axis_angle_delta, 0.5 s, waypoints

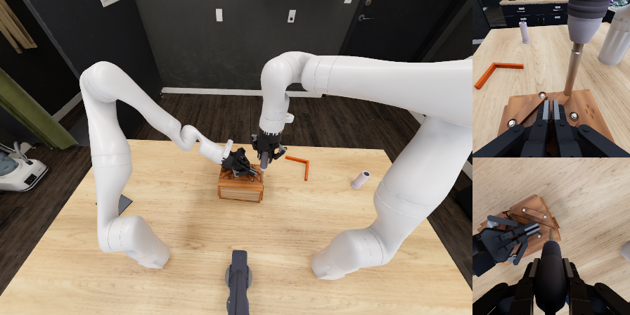R 347 -78 1074, -1 1 -100, -50 -87 0, 29. L 385 -36 923, -15 -87 -47, -98 18 0, 3. Camera -84 4 1581, 64 4 -77, 6 -100 0

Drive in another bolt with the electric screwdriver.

right position: 0.0 0.0 -0.4; rotation: 0.63 -0.77 -0.10 0.4; gripper: 1.9
left position: 0.0 0.0 -0.2; rotation: 0.95 0.32 0.02 0.2; gripper: 0.5
